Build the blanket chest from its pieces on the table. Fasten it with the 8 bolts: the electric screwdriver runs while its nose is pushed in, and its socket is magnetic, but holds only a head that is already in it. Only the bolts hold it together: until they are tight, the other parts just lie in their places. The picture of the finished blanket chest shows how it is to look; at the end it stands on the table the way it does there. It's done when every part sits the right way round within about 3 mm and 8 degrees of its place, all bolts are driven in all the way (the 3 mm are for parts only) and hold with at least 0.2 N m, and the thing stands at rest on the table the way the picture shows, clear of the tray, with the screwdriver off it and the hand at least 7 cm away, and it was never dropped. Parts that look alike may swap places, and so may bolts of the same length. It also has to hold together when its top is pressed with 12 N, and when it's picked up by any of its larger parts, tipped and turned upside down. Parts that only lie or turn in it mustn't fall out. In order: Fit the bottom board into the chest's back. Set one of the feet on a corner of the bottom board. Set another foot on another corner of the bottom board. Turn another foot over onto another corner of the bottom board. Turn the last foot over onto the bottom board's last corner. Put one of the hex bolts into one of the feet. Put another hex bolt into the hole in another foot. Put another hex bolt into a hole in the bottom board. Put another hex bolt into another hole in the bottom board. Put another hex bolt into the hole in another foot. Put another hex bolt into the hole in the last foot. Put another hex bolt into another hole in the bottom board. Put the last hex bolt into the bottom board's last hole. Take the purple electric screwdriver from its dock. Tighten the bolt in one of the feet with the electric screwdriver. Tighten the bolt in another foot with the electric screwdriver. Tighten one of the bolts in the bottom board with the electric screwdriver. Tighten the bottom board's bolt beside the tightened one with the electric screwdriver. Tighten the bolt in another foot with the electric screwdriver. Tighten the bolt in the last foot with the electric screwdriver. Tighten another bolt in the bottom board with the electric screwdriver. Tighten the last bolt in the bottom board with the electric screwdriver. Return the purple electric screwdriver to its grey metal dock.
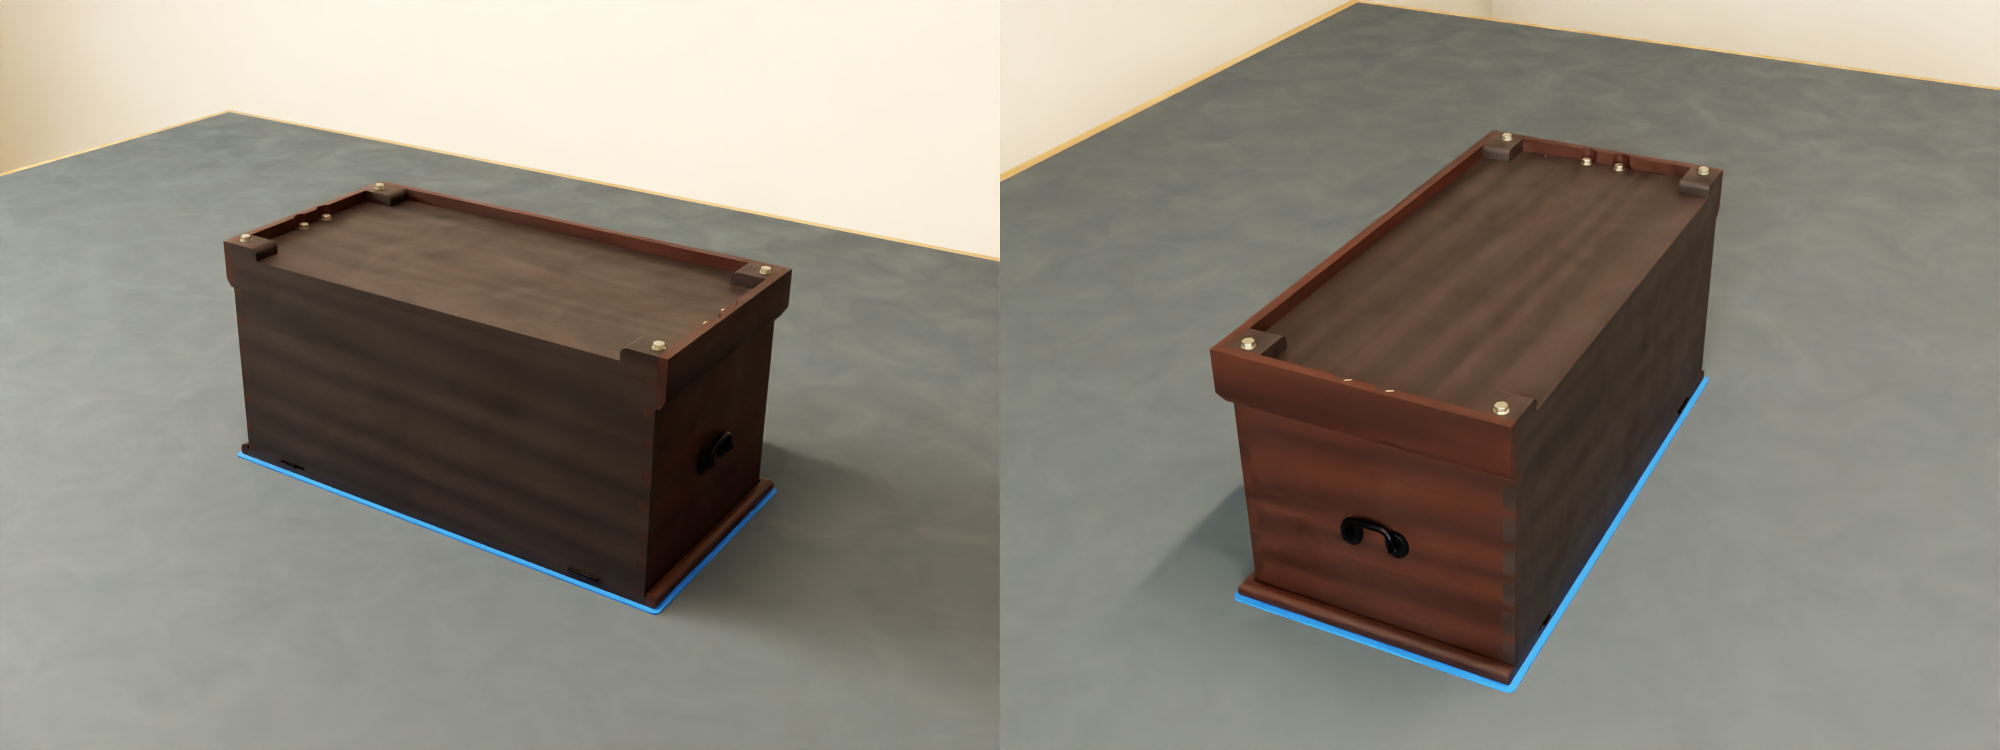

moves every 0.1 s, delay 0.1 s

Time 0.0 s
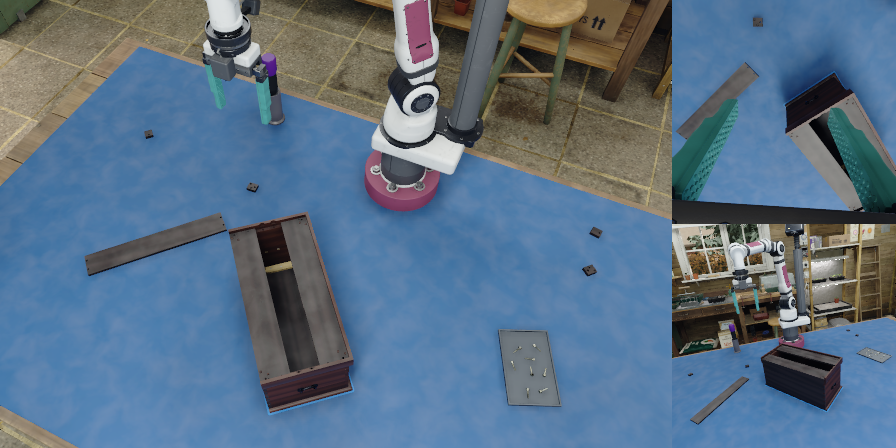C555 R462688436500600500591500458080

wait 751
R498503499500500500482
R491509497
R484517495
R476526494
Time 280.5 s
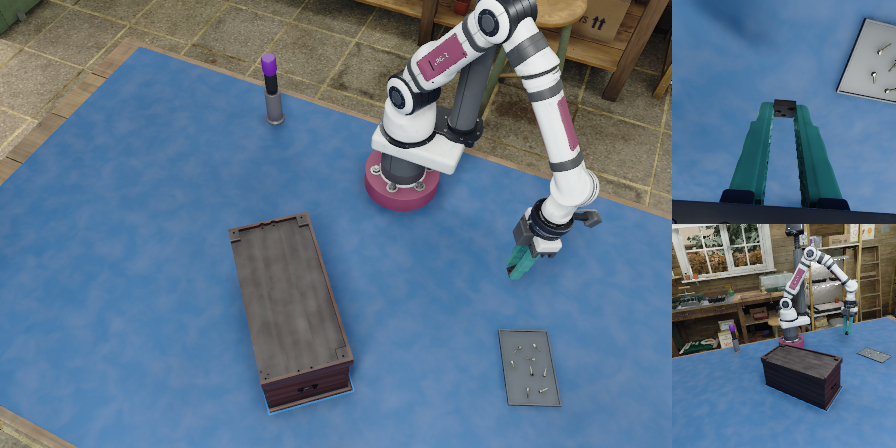C555 R580743388492600500505500400018

R454488485500508488500
R452488486500508488500
R451487488499508487500
R451487488498508487500
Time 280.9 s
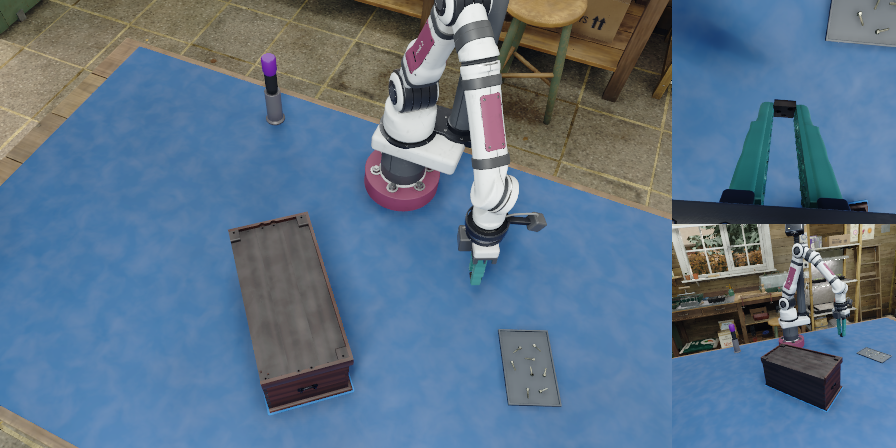C555 R561738383514599500493501400018

R451488487498508488500
R451488487498508488500
R451488487498508487500
R450489486497508487500
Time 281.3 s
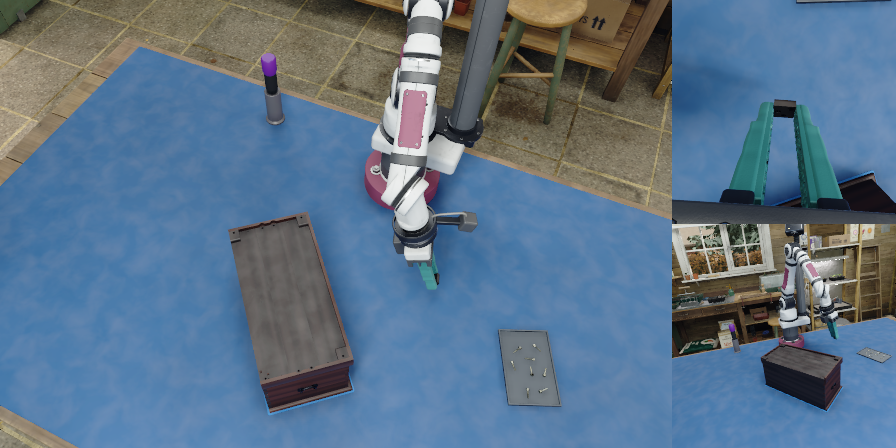C555 R541733377534594494481500402018

R449489486496509487500
R450491486496509486500
R451492486496509486500
R451492485494509486500
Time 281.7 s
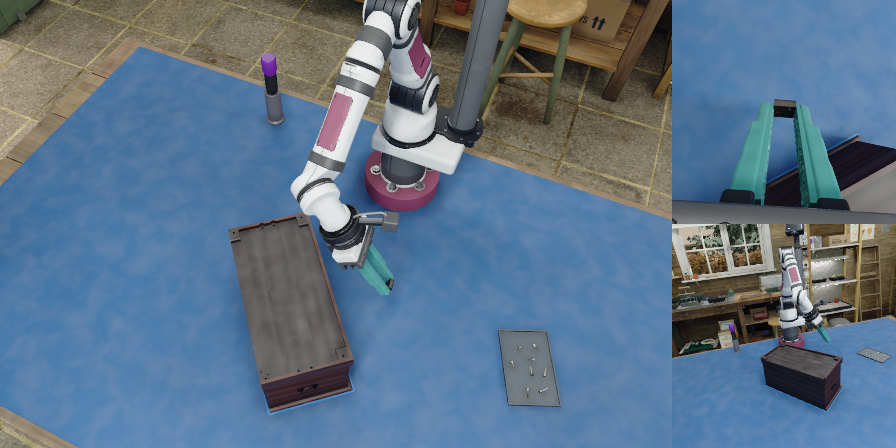C555 R522728372549586485471501404018

R451492485493509486500
R452494485493509486500
R454495486493509487500
R458497488494508490500
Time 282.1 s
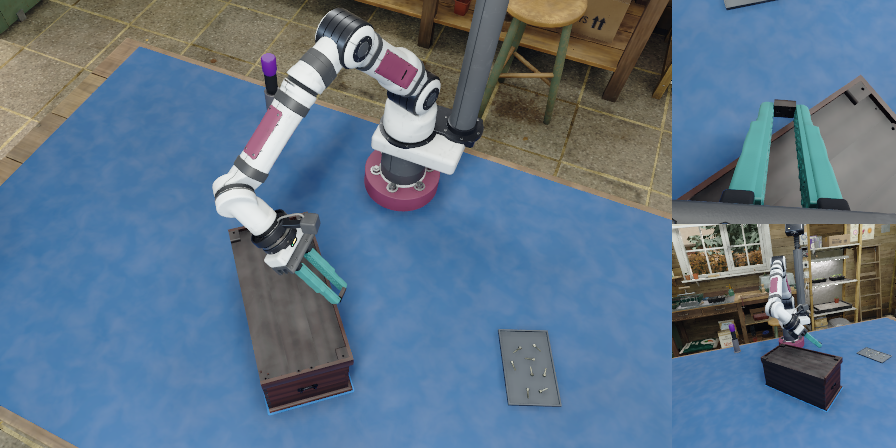C555 R500725365565570470458501409018

R463499490495506493500
R470503492497504495500
R479508494
R488512497499501499500
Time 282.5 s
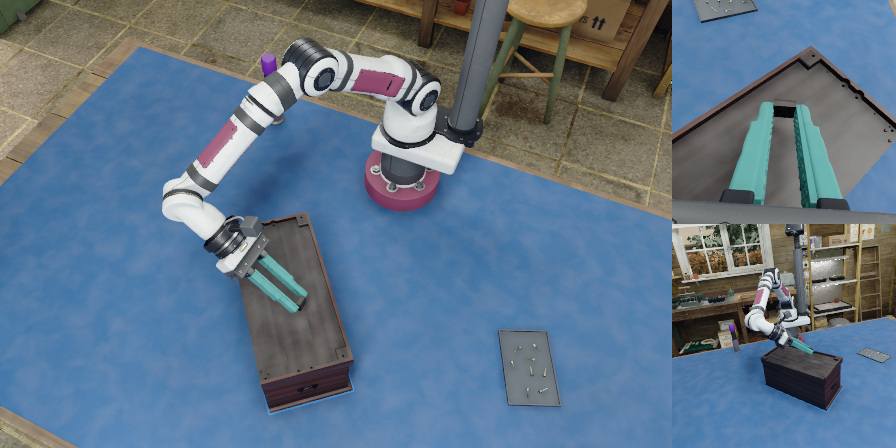C555 R485725361570561462452501413018

R495512499499501500500
hold
R500502500
hold
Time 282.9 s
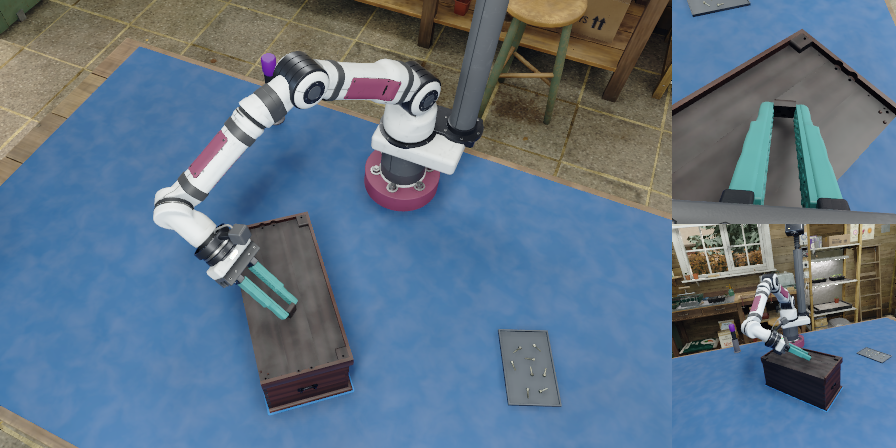C555 R483728361569560461451500413018

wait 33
R500501500
R499505500
R499507500
R499507500
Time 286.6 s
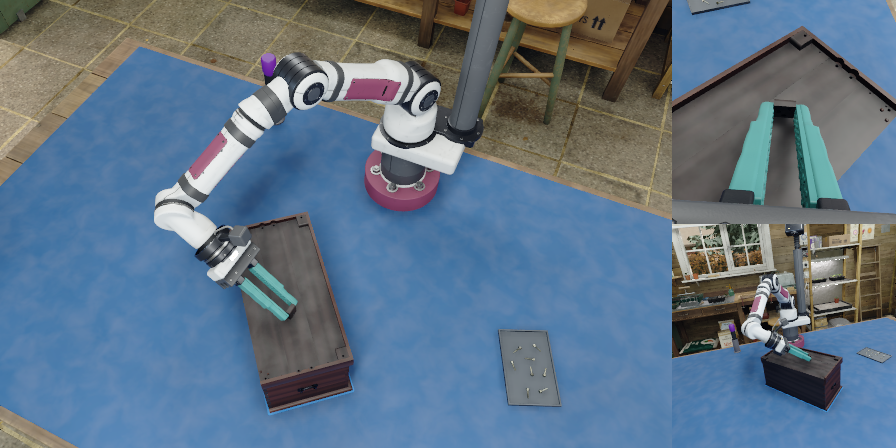C555 R483730361570560461451500413018

R499505500
R500503500
R500502500
R500502500
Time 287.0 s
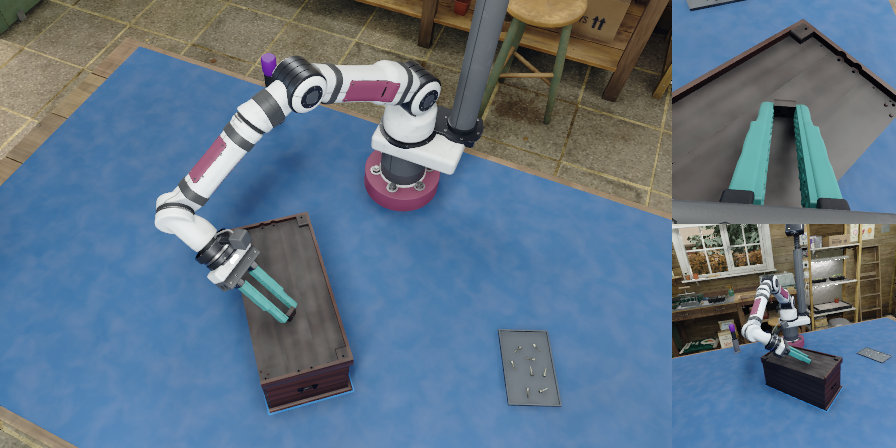C555 R483732361569560461451500413018

hold
R500501500
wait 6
R500501500500500500515
R500501500500500500513
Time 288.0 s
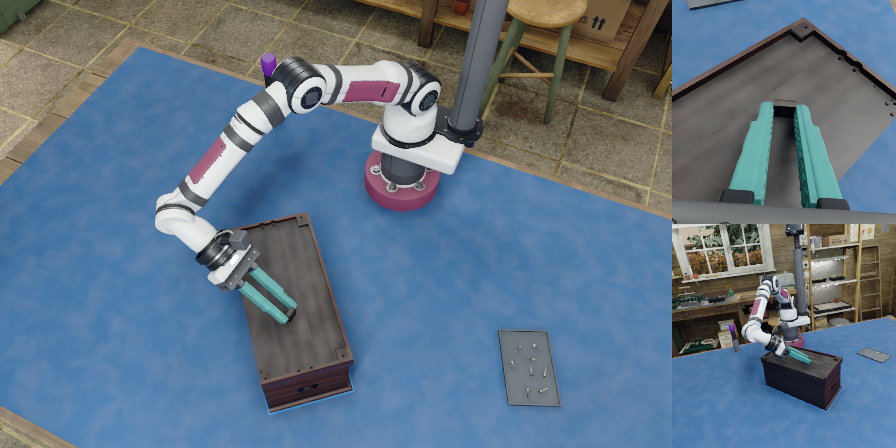C555 R483732361570560461451500413018

hold
hold
hold
hold
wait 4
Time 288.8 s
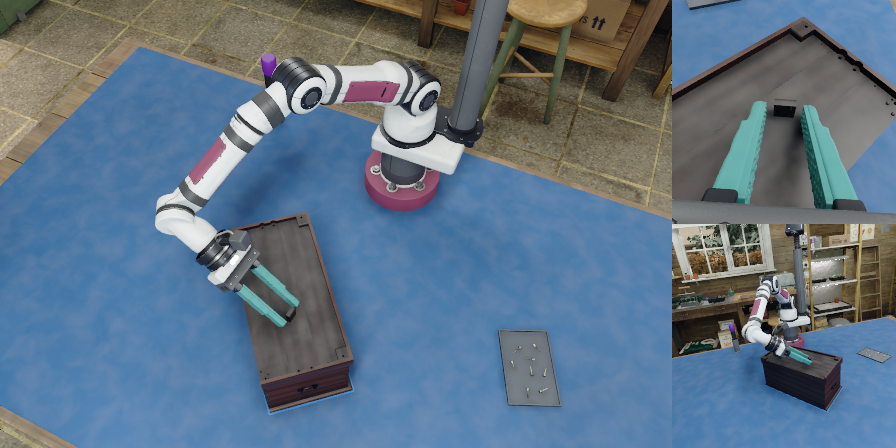C555 R483732361570560461451500413031

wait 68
R500499500
R500494500
R500488500501500502500
R501489500506500510500
R501493499511500520503
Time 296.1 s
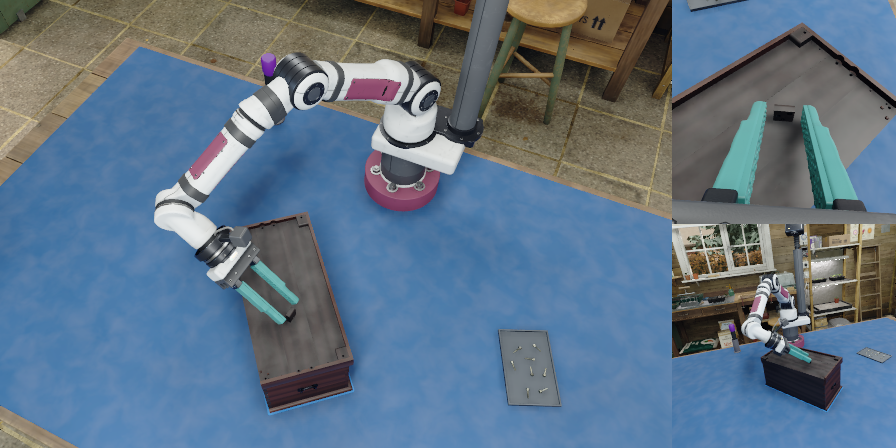C555 R483729361566566463451500413031

R501495499514500525500
R500495499515499527500
R501495499516499527496
R501495499516500527500
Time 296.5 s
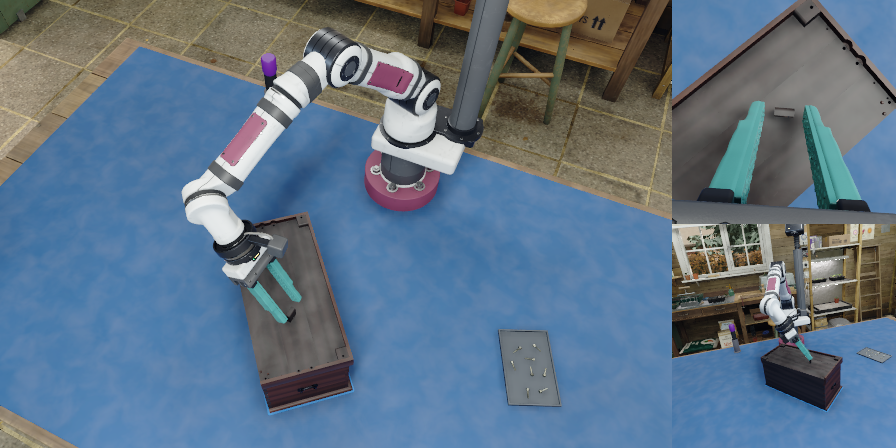C555 R483727361535592481451500413034

R501496499515500527500
R501497499515500526507
R501497499515500526500
R501496499515500527500
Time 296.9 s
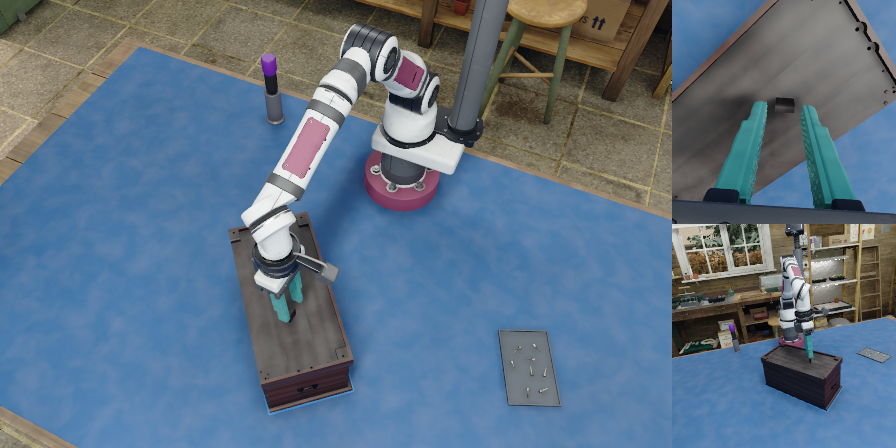C555 R483725361496600503451500413030

R501497499515500527500
R501497499515500527500
R501497500516499527500
R501497500516499527500
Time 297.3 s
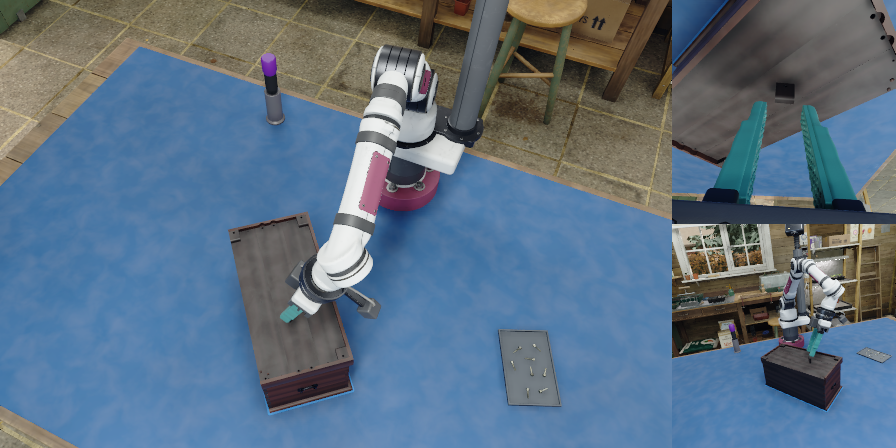C555 R484723360457587524451500413030

R501499500514500525500
R501501500512500522500
R500505500508500514500
R500509500
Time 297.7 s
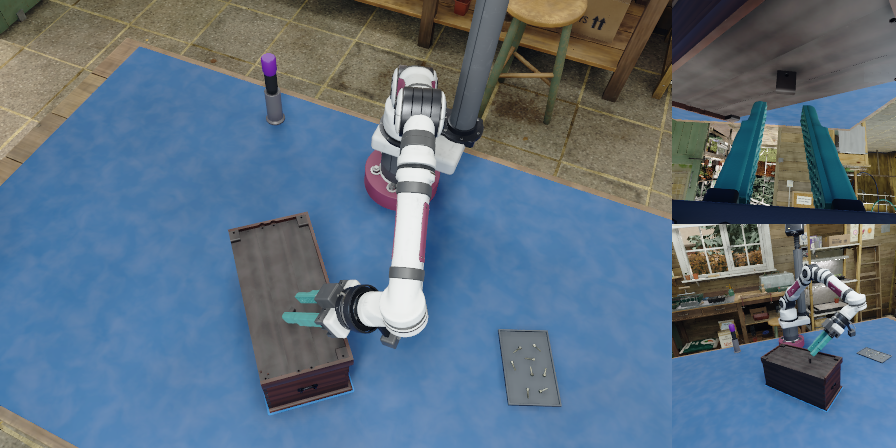C555 R484723360434565536451499413030

R500507500
R500503500
hold
hold
hold
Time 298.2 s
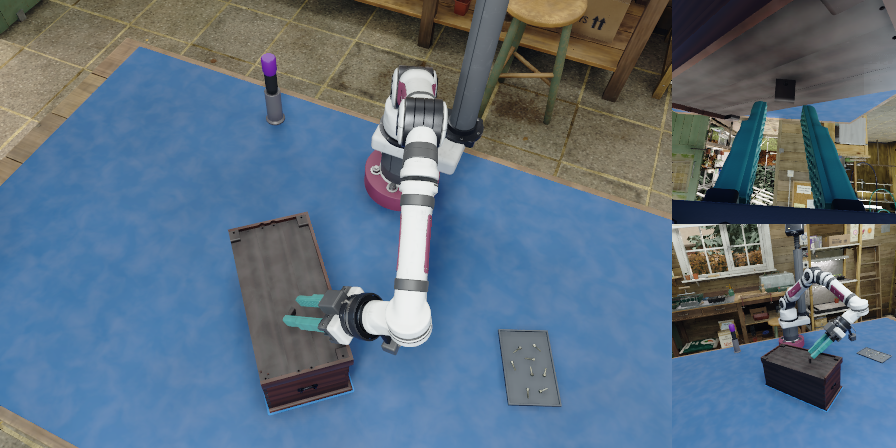C555 R484725360433565537451499413030

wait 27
R500501500
R500504500
R501508500
R501509500
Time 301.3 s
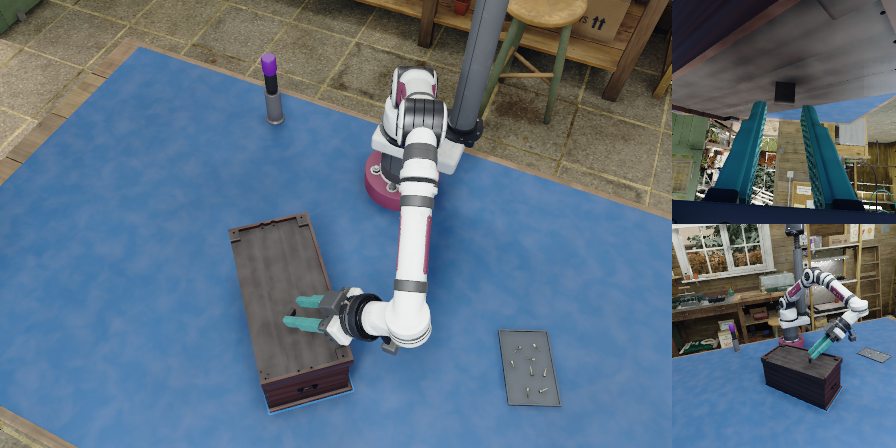C555 R484727360433565537451500413030

R500509500
R500508500
R500506500
R500504500
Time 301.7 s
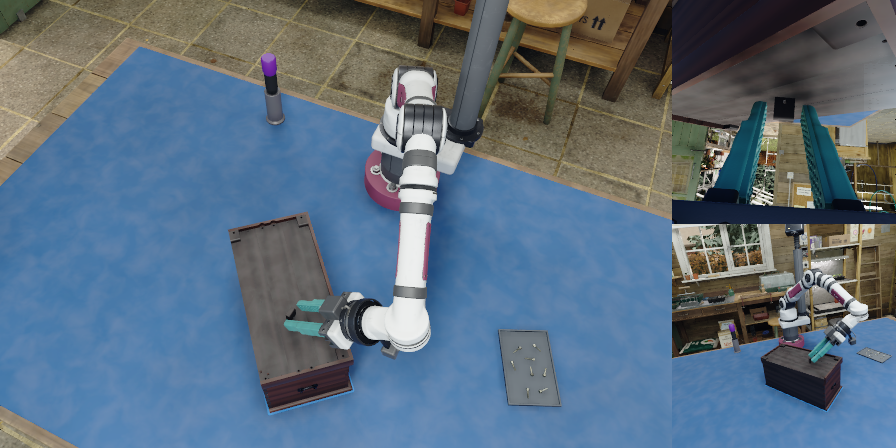C555 R484730360433565537451499413030

R500503500
R500502500
R500501500
R500501500
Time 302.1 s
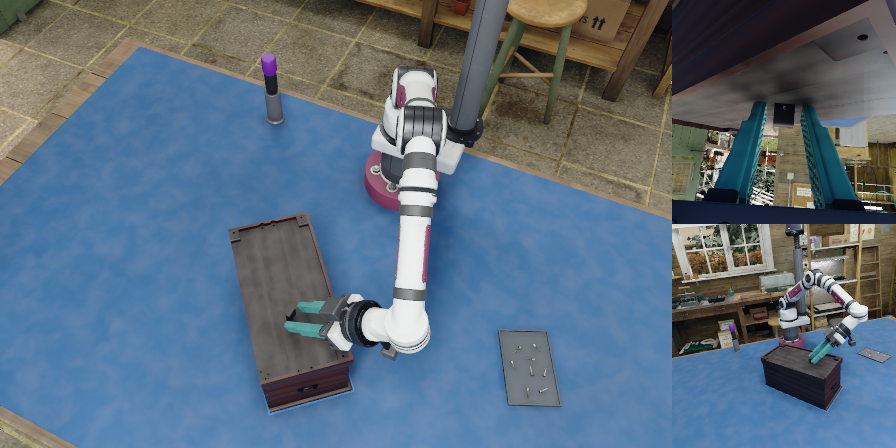C555 R484731360433565537451499413030

hold
R500500500500500500470
hold
hold
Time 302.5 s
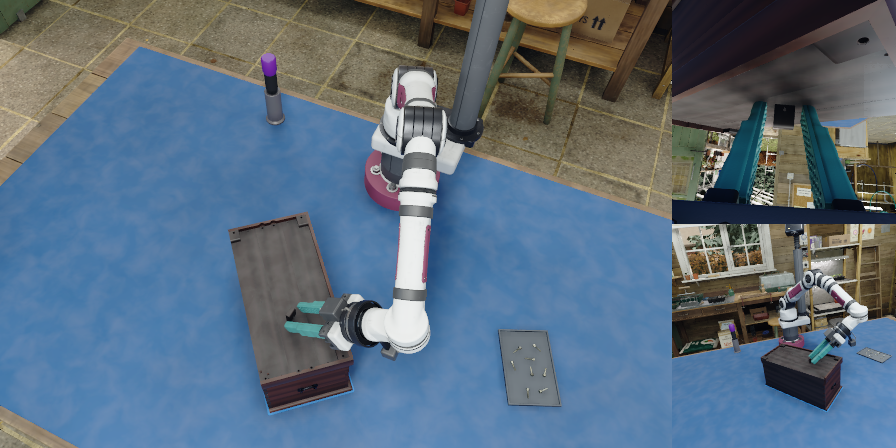C555 R484731360433565537451499413018

hold
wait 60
R500495500
R500486500
R498484496494503496500
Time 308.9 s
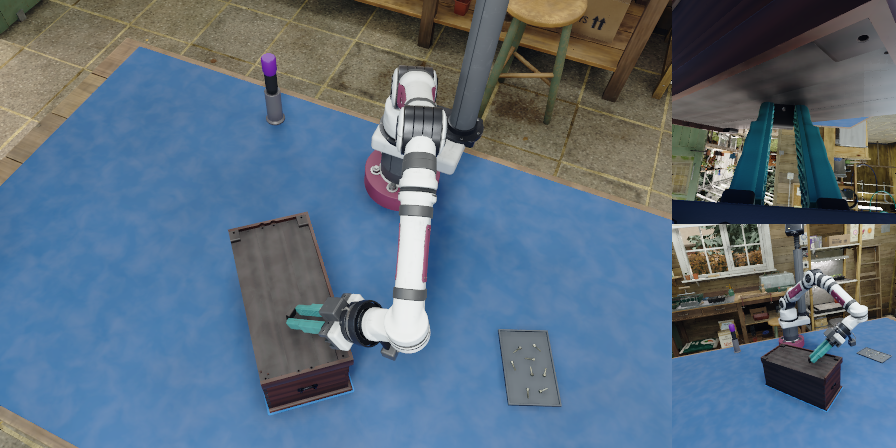C555 R484730360433565537451499413018

R495489490486507489500
R494493487480510485500
R494494485478511483500
R493495484477511482500
